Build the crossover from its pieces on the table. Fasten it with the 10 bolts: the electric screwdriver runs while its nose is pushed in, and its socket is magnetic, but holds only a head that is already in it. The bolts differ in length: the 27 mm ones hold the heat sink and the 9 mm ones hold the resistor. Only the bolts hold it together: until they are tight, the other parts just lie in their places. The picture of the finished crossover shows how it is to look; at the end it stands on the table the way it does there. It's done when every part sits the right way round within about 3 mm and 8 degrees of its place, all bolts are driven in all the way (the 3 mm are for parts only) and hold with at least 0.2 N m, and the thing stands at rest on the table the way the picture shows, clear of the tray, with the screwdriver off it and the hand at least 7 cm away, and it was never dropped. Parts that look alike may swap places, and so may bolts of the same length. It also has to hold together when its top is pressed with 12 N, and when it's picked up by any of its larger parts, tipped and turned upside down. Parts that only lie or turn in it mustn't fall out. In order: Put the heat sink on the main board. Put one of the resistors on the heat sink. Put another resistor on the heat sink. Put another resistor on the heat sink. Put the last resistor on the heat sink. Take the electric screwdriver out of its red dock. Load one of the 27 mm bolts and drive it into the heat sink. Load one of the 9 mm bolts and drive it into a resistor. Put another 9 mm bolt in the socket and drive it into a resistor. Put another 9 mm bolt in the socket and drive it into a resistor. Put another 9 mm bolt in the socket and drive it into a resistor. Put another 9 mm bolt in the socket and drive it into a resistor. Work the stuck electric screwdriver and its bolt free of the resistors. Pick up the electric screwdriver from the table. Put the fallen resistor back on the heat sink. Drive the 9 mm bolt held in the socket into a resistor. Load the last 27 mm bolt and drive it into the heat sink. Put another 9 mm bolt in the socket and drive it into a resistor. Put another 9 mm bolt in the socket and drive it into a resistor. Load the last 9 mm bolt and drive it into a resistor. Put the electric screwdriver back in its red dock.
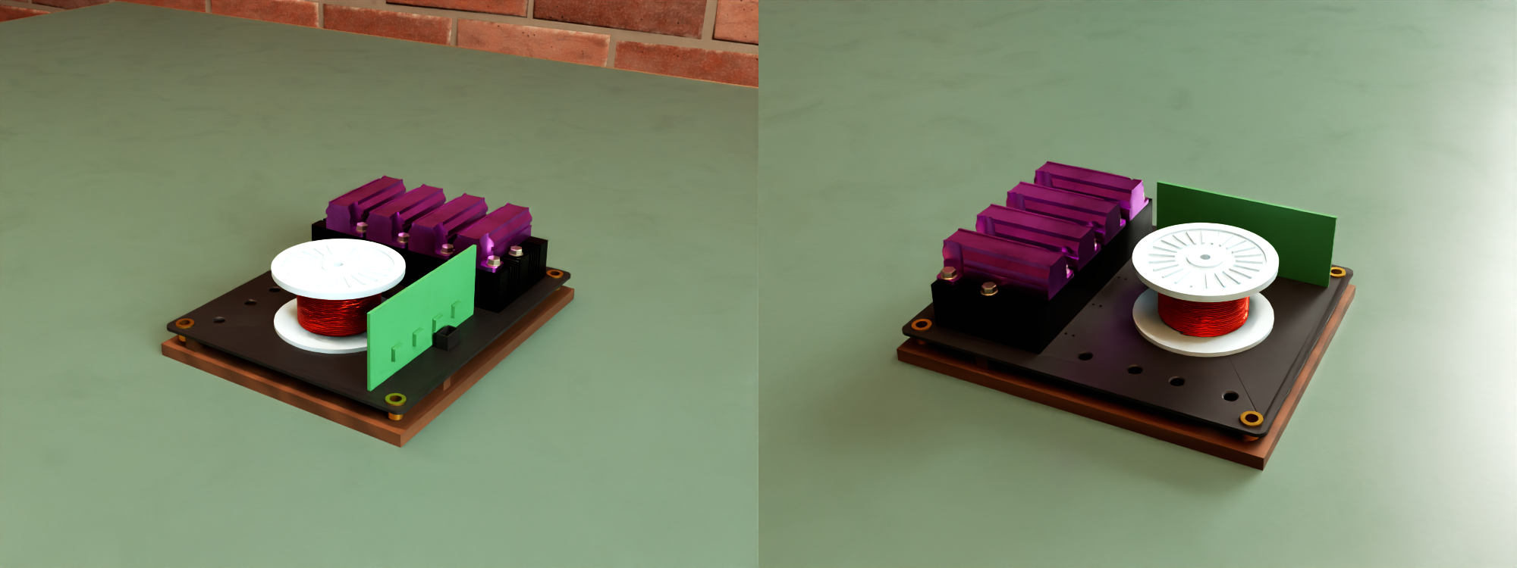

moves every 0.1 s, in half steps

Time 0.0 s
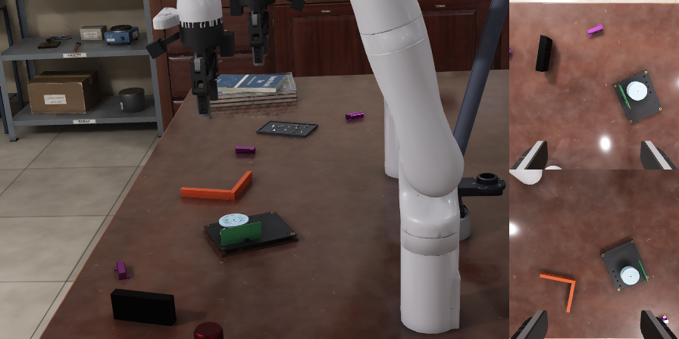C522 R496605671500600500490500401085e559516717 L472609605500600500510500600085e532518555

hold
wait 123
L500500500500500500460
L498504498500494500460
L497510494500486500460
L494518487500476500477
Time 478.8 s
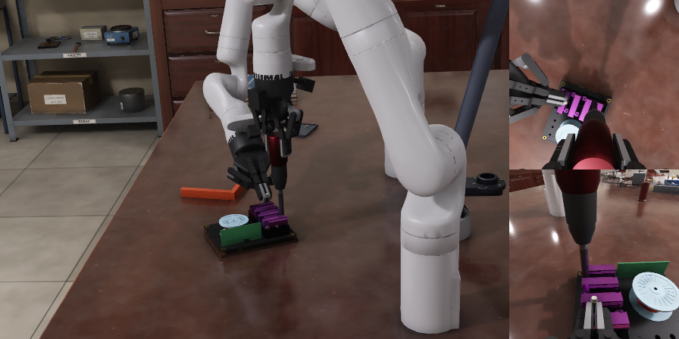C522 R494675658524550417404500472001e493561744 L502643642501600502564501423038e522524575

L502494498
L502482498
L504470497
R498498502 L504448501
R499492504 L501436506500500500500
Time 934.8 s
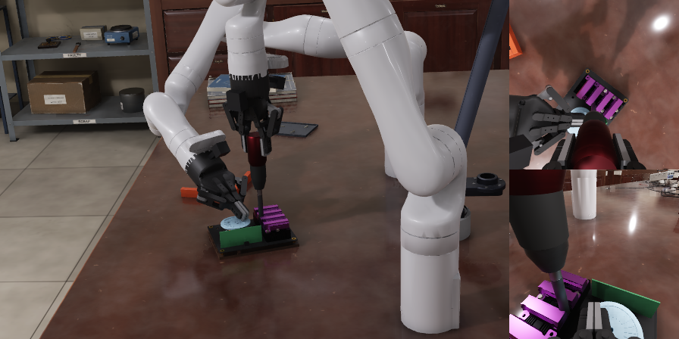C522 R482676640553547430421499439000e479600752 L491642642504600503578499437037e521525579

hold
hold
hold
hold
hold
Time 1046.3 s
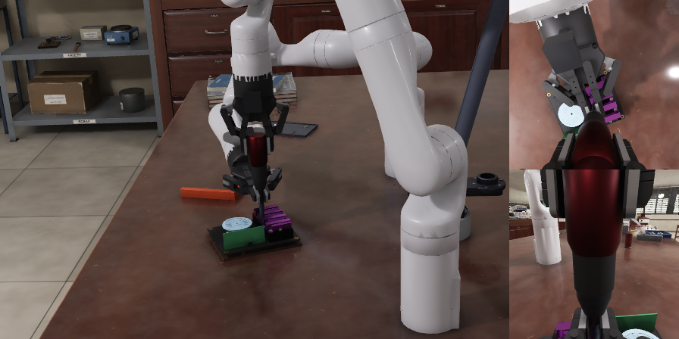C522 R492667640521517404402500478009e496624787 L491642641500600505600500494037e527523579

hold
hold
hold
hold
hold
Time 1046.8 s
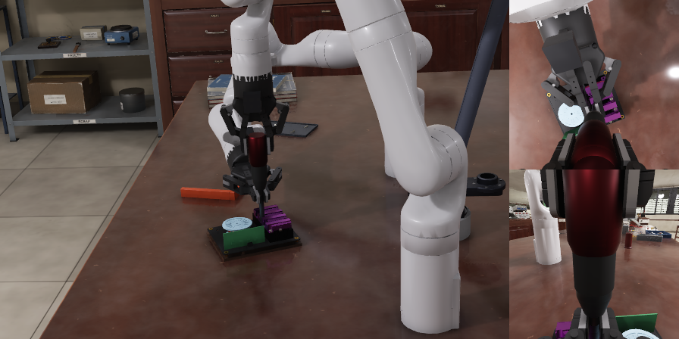C522 R492667640521517404402500478009e496624787 L491642641500600505600500494037e527523579

hold
hold
hold
hold
hold
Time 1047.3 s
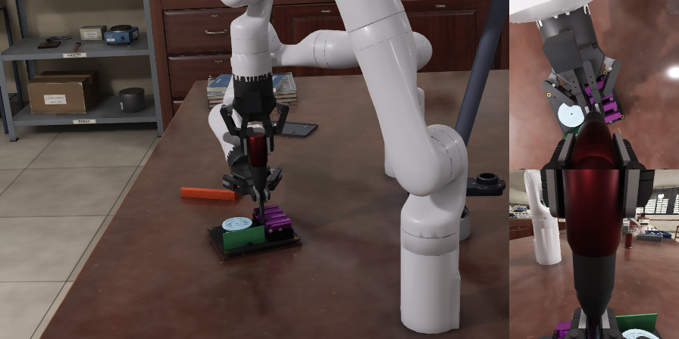C522 R492668640521517404402500478009e496624787 L491642641500600505600500494037e527523579

R498514500
R498516500
R498518500
hold
hold
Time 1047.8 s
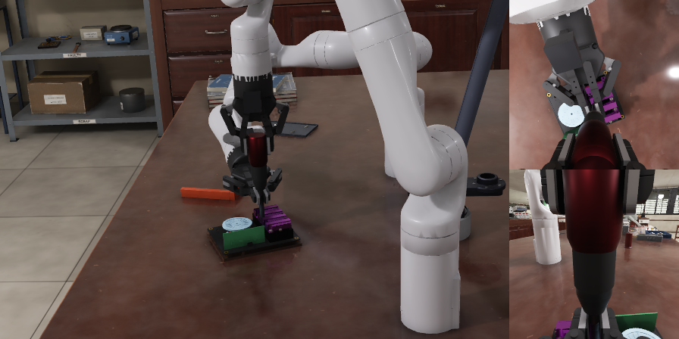C522 R492668640521516404402500478009e496625787 L491642641500600505600500494037e527523579

hold
hold
hold
hold
hold
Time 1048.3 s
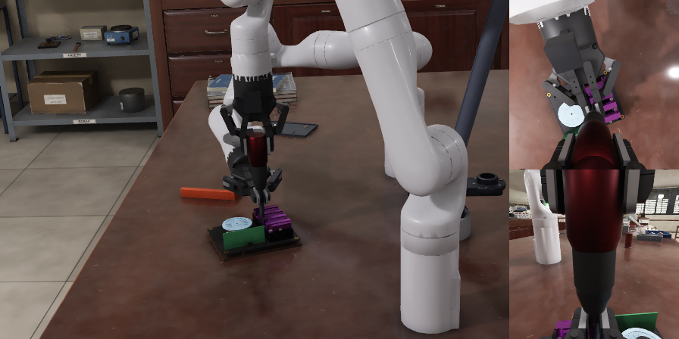C522 R492668640521516404402500478009e496625787 L491642641500600505600500494037e527523579

hold
hold
hold
R498512500
hold
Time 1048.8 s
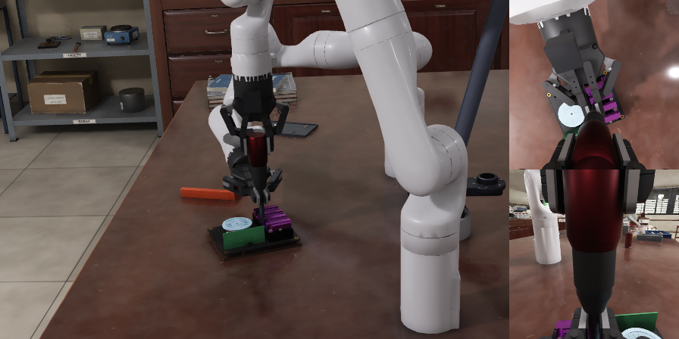C522 R492668640521516404402500478009e496625787 L491642641500600505600500494037e527523579

hold
hold
hold
hold
hold
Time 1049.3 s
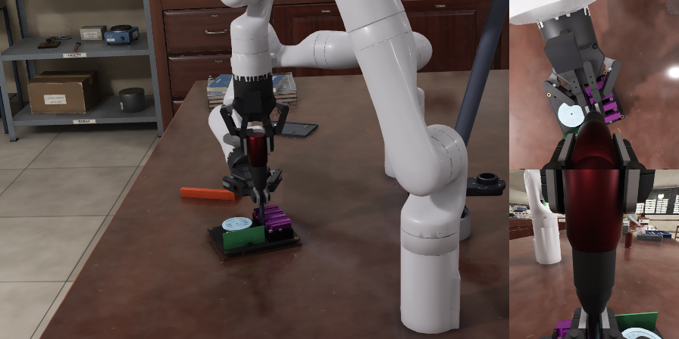C522 R492668640521517404402500478009e496625787 L491642641500600505600500494037e527523579

hold
hold
hold
hold
hold
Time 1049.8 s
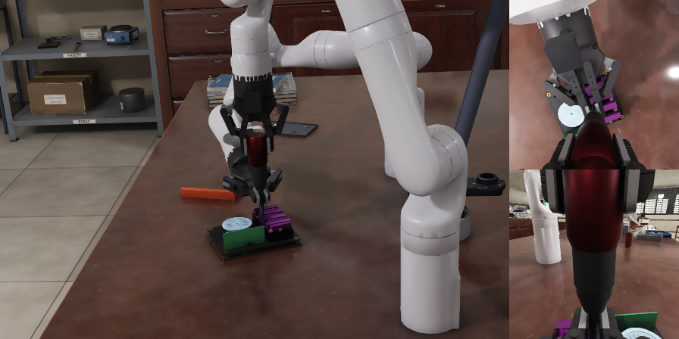C522 R492668640521517404402500478009e496625786 L491642641500600505600500494037e527523579

hold
hold
hold
hold
hold
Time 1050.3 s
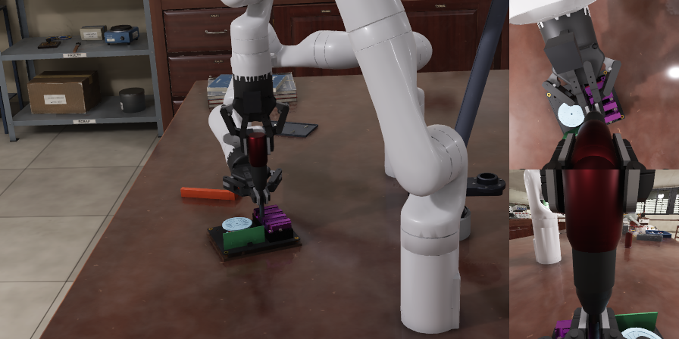C522 R492668640521517404402500478009e496625787 L491642641500600505600500494037e527523579

hold
hold
hold
hold
hold
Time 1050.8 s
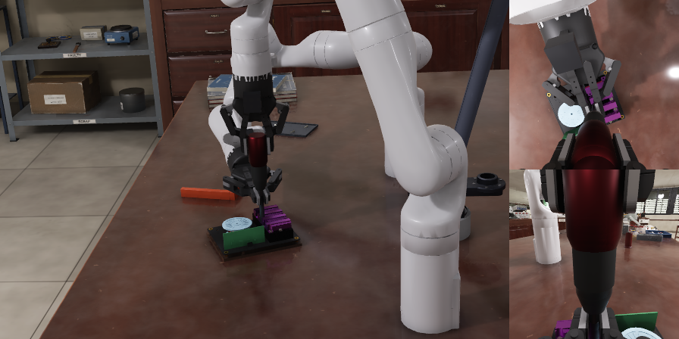C522 R492668640521517404402500478009e496625786 L491642641500600505600500494037e527523579

hold
hold
hold
hold
hold
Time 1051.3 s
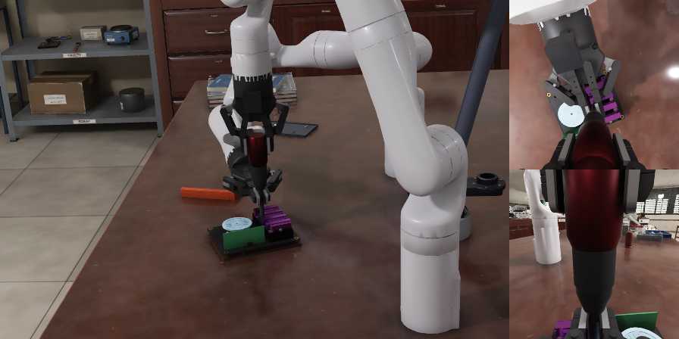C522 R492668640521517404402500478009e496625786 L491642641500600505600500494037e527523579

hold
hold
hold
hold
hold
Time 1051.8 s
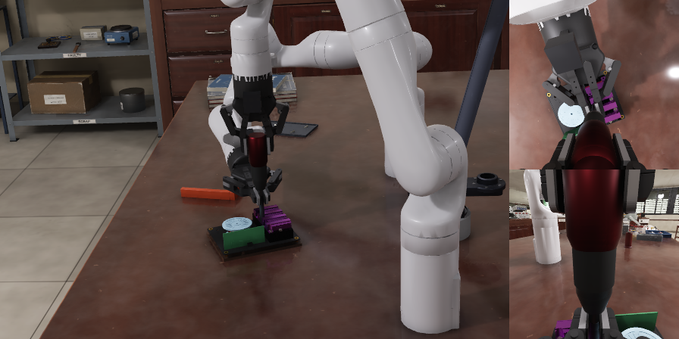C522 R492668640521517404402500478009e496625786 L491642641500600505600500494037e527523579

hold
hold
hold
hold
hold
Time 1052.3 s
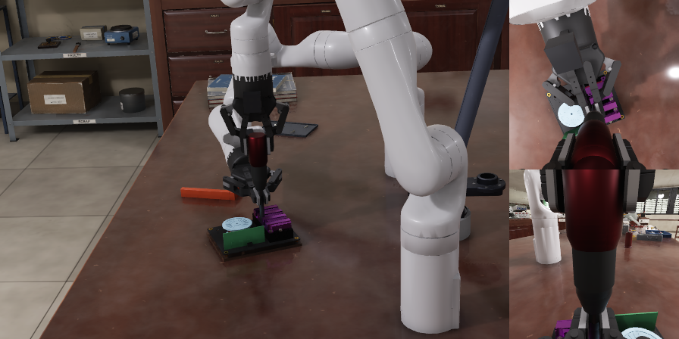C522 R492668640521517404402500478009e496625786 L491642641500600505600500494037e527523579

hold
hold
hold
hold
hold
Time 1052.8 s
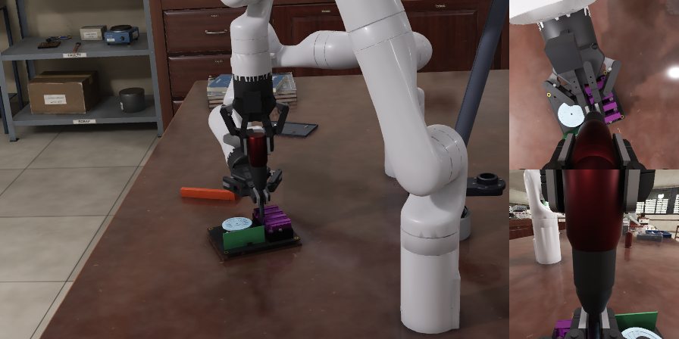C522 R492668640521517404402500478009e496625786 L491642641500600505600500494037e527523579

hold
hold
hold
hold
hold
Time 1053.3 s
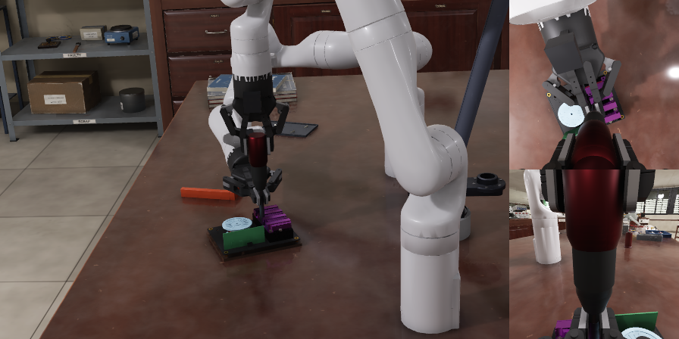C522 R492668640521517404402500478009e496625786 L491642641500600505600500494037e527523579

hold
hold
hold
hold
hold
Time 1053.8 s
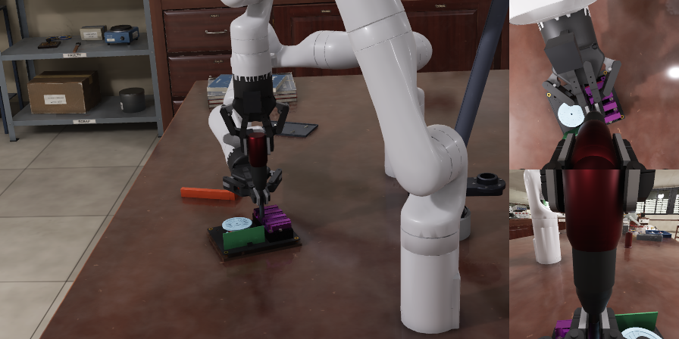C522 R492668640521517404402500478009e496625786 L491642641500600505600500494037e527523579

hold
hold
hold
hold
hold
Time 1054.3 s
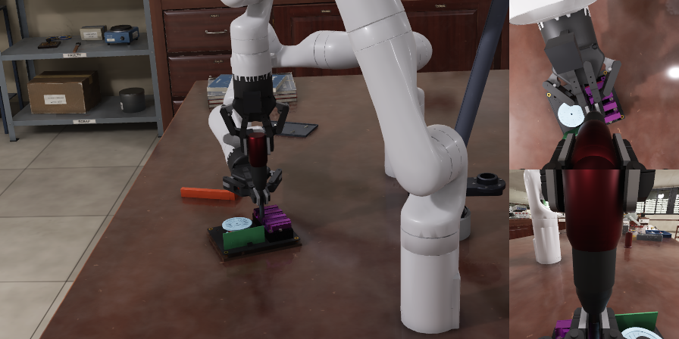C522 R492668640521517404402500478009e496625786 L491642641500600505600500494037e527523579

hold
hold
hold
hold
hold
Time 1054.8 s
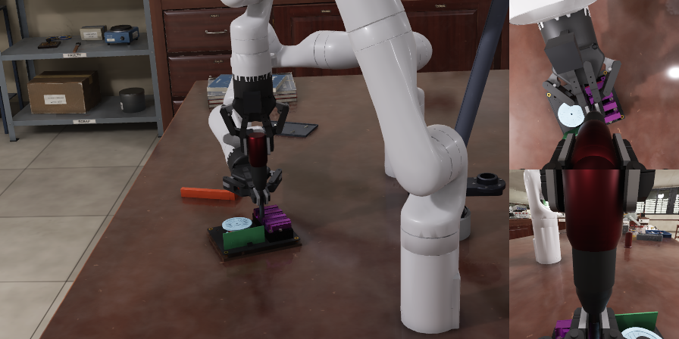C522 R492668640521517404402500478009e496625786 L491642641500600505600500494037e527523579

hold
hold
hold
R498510500504502497500
R496510501503502493500
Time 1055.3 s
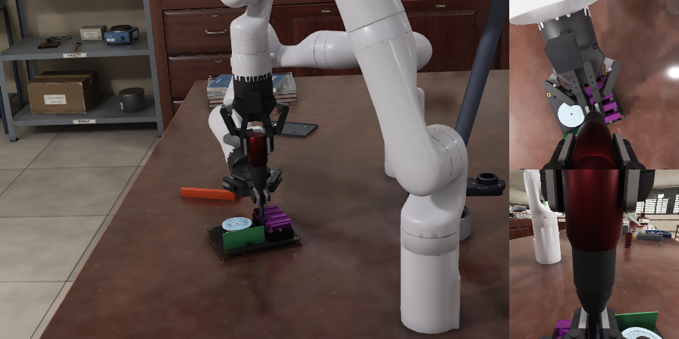C522 R492668640521517404402500478009e496625786 L491642641500600505600500494037e527523579

R496510501503502491500
R496510503503502491500
hold
L500498500
hold
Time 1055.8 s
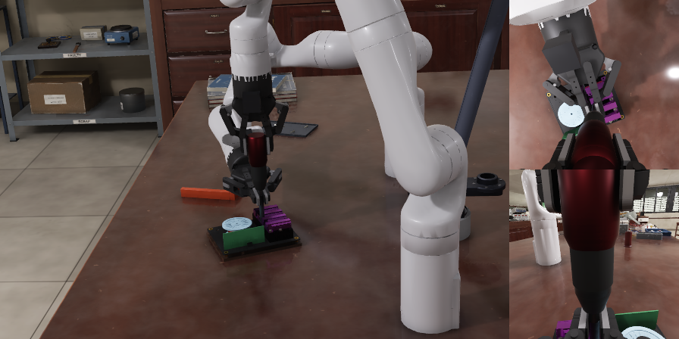C522 R492668640521516404402503479009e496625786 L491642641500600505600500494037e527523579

hold
hold
hold
hold
hold
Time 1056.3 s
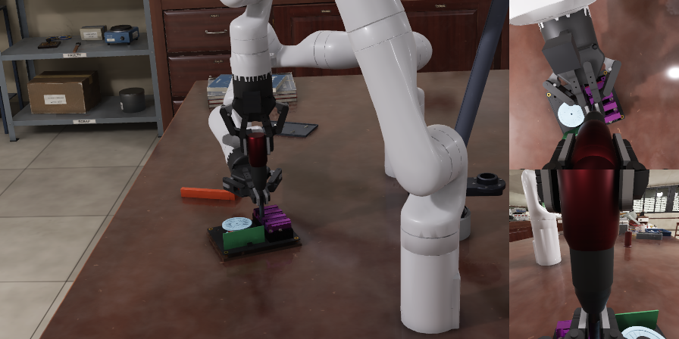C522 R492668640521516404402503479009e496625786 L491642641500600505600500494037e527523579

hold
hold
hold
hold
R496510503503502493500
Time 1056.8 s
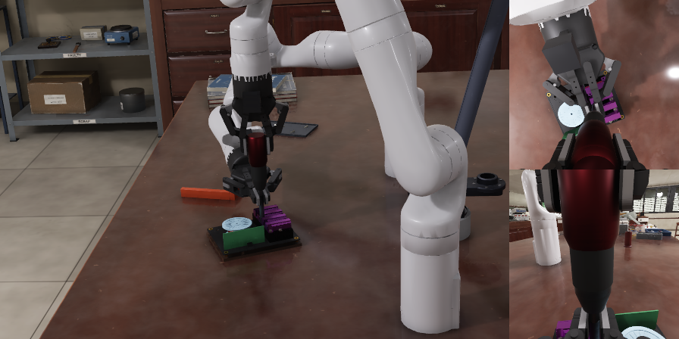C522 R492668640521516404402503479009e496625786 L491642641500600505600500494037e527523579

R494510501505502491500
R494512501504504489500
R494512503504504489500
R494512503504504487500
R492512503504502489500
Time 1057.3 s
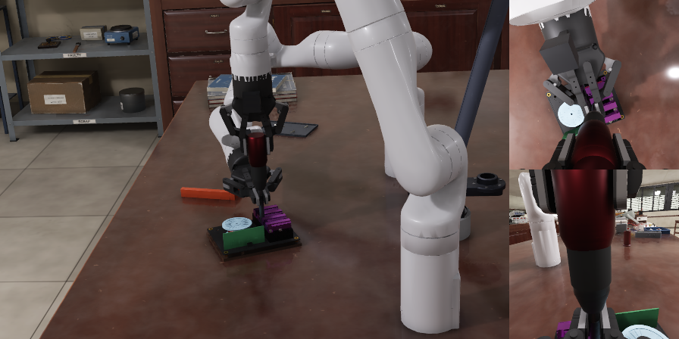C522 R492668640521516404402506480010e496625786 L491642641500600505600500494037e527523579

hold
hold
hold
hold
hold
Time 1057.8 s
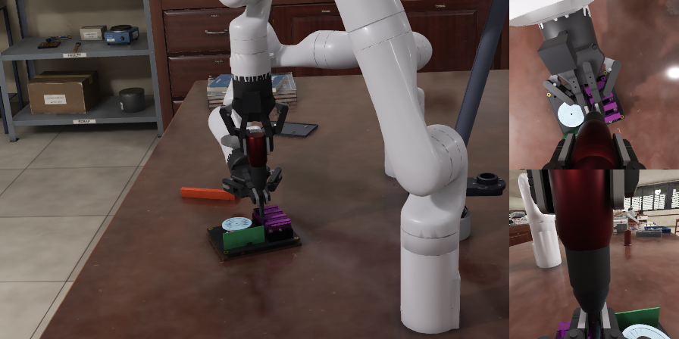C522 R492669640521516404402507480010e496624786 L491642641500600505600500494037e527523579

hold
hold
hold
hold
hold
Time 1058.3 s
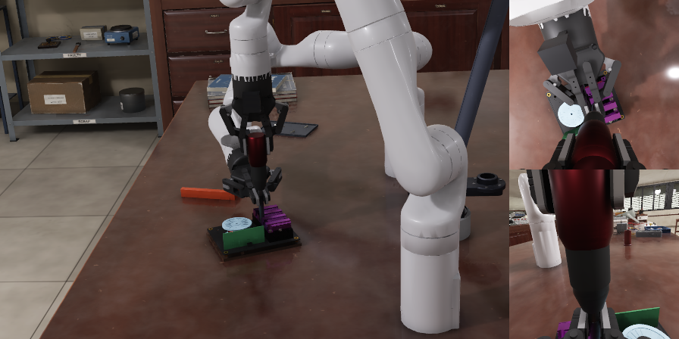C522 R492669640521516404402507480010e496624786 L491642641500600505600500494037e527523579

hold
hold
hold
hold
hold
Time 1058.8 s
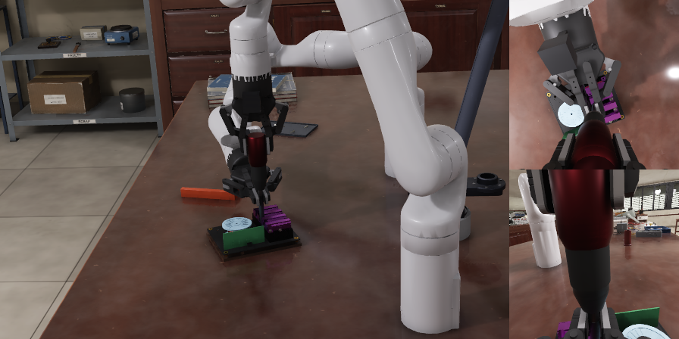C522 R492669640521516404402507480010e496624786 L491642641500600505600500494037e527523579

hold
hold
hold
hold
hold
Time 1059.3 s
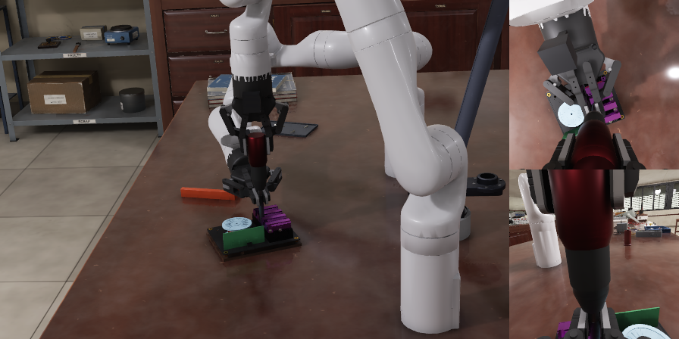C522 R492669640521516404402507480010e496624786 L491642641500600505600500494037e527523579

hold
hold
hold
hold
hold
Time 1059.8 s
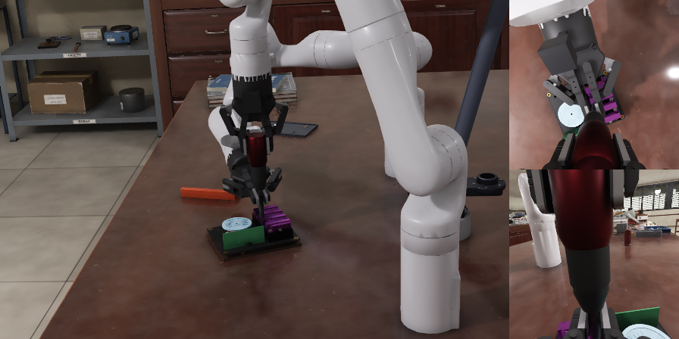C522 R492669640521516404402507480010e496624786 L491642641500600505600500494037e527523579

hold
hold
hold
hold
hold
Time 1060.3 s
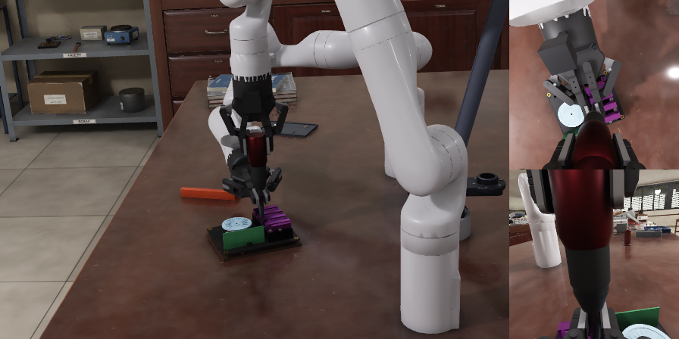C522 R492669640521516404402507480010e496624786 L491642641500600505600500494037e527523579

hold
R494510503
hold
hold
hold
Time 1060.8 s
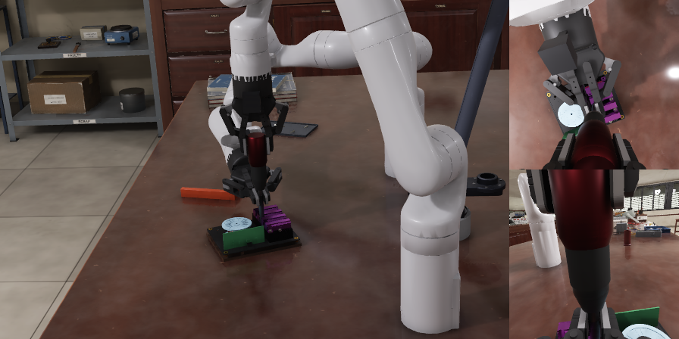C522 R492669640521516404402507480010e496625786 L491642641500600505600500494037e527523579

hold
hold
hold
hold
hold
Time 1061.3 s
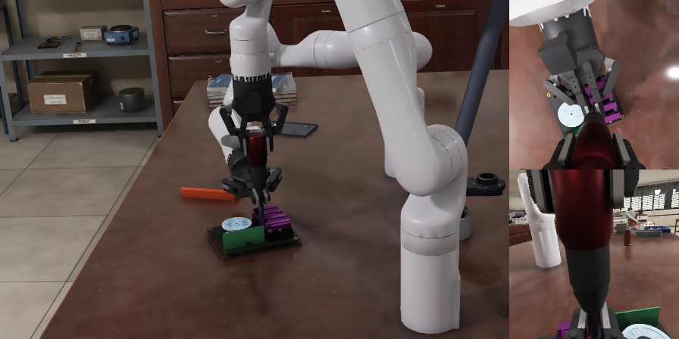C522 R492669640521516404402507480010e496625786 L491642641500600505600500494037e527523579

hold
hold
hold
hold
hold
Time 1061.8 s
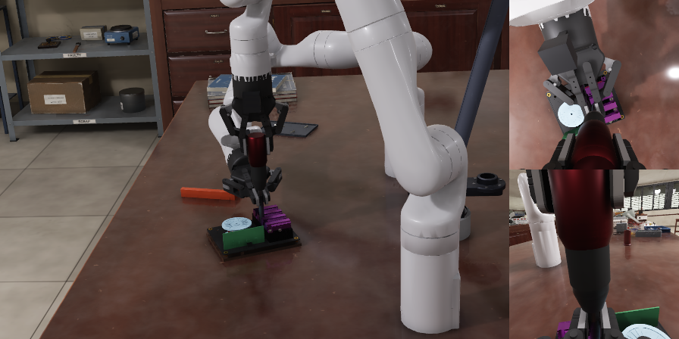C522 R492669640521516404402507480010e496624786 L491642641500600505600500494037e527523579

hold
hold
hold
hold
hold
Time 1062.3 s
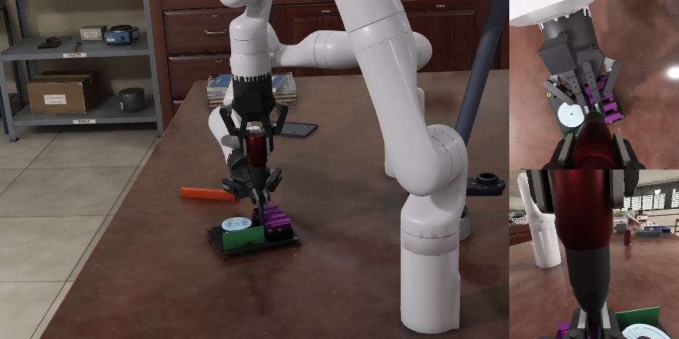C522 R492669640521516404402507480010e496624786 L491642641500600505600500494037e527523579

hold
hold
hold
hold
hold
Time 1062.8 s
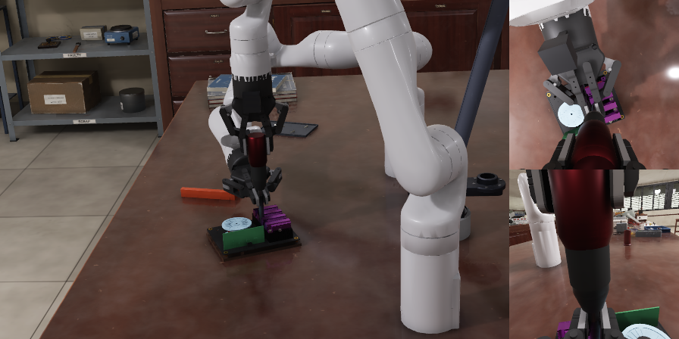C522 R492669640521516404402507480010e496624786 L491642641500600505600500494037e527523579

hold
hold
hold
hold
R496508503504502497500
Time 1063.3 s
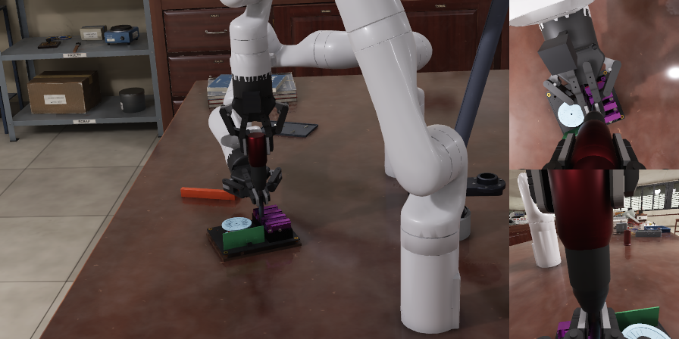C522 R492669640521516404402507480010e496624786 L491642641500600505600500494037e527523579

R496506503503500504500
R498504502501500506500
R500500502499498508514 L500496500
hold
hold
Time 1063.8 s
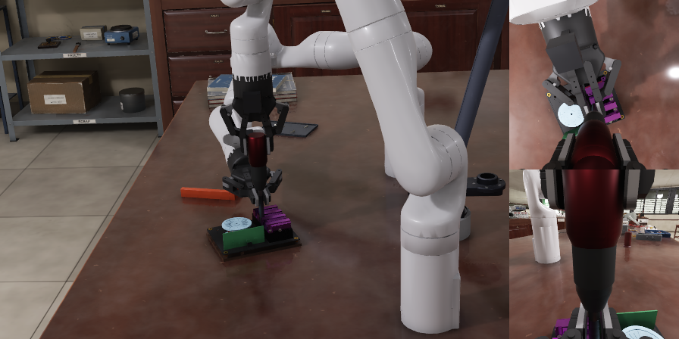C522 R492669640521517404402500479013e496625787 L491642641500600505600500494037e527523579

R500500502502500500500 L500496500
hold
R499498506
R496496515
R493494523
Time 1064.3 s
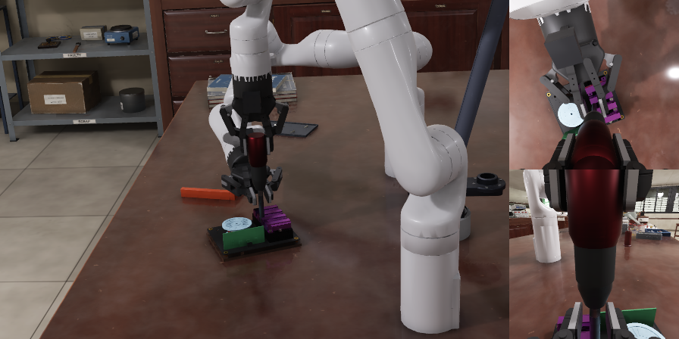C522 R491668642521518404402500479024e497624788 L491642641500600505600500494037e527523579

R494494529
R494494527
R493496523
R496498515
hold
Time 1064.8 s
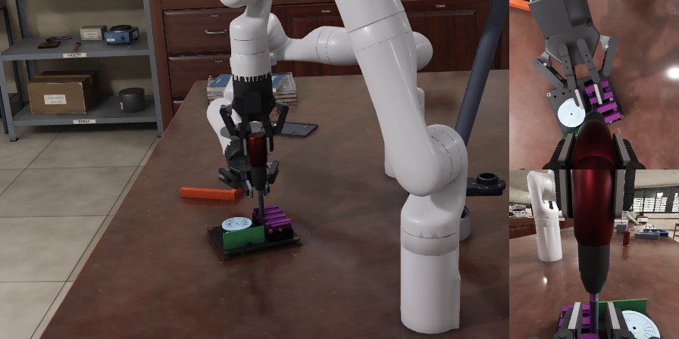C522 R490667648521518404402500479024e500621792 L491642641500600505600500494037e527523579

hold
hold
hold
hold
hold
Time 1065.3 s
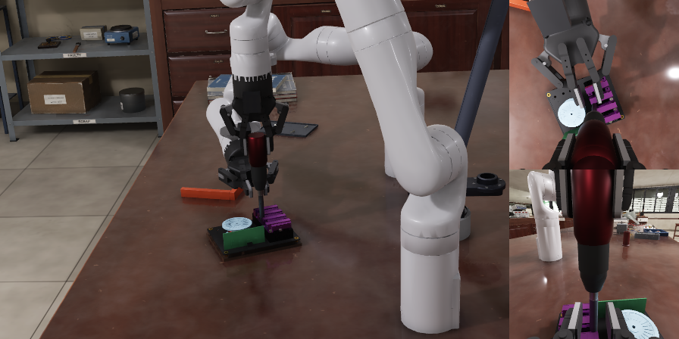C522 R490667648521518404402500479024e500621791 L491642641500600505600500494037e527523579

hold
hold
hold
hold
hold
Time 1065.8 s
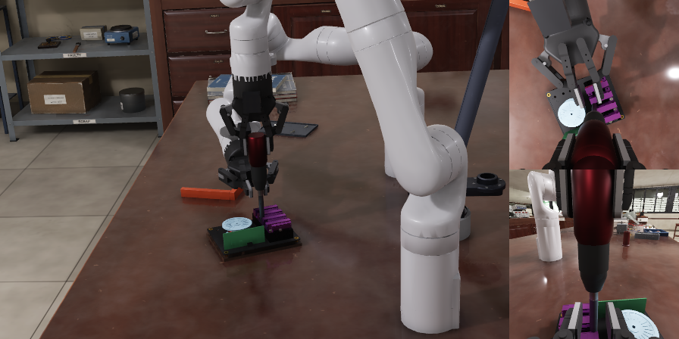C522 R490667648521518404402500479024e500621791 L491642641500600505600500494037e527523579

hold
hold
hold
hold
hold
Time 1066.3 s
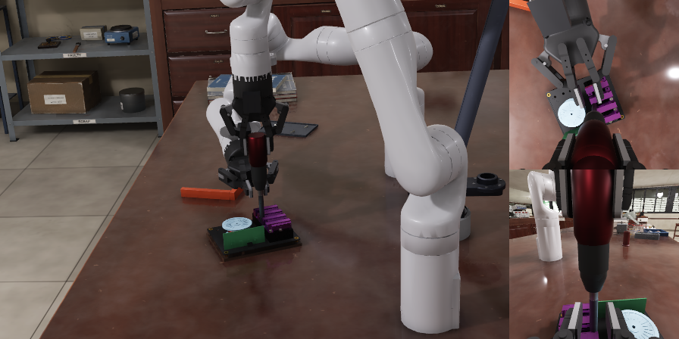C522 R490667648521518404402500479024e500621791 L491642641500600505600500494037e527523579

hold
hold
hold
hold
hold
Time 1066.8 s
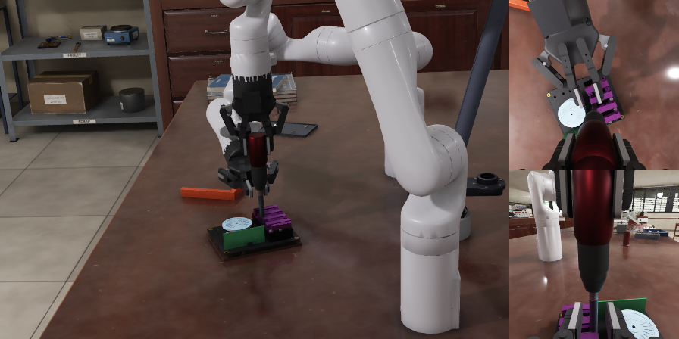C522 R490667648521518404402500479024e500621791 L491642641500600505600500494037e527523579

hold
hold
hold
hold
hold
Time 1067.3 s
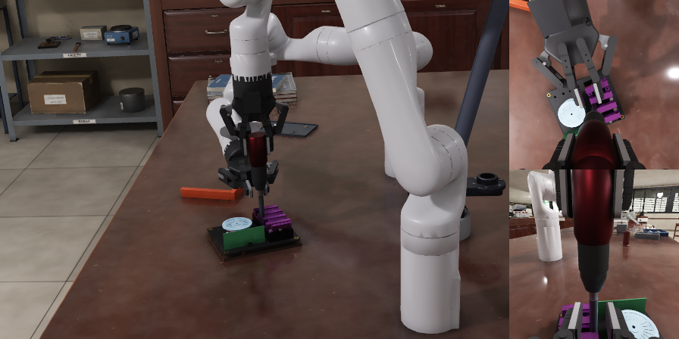C522 R490667648521518404402500479024e500621791 L491642641500600505600500494037e527523579

hold
hold
hold
hold
hold
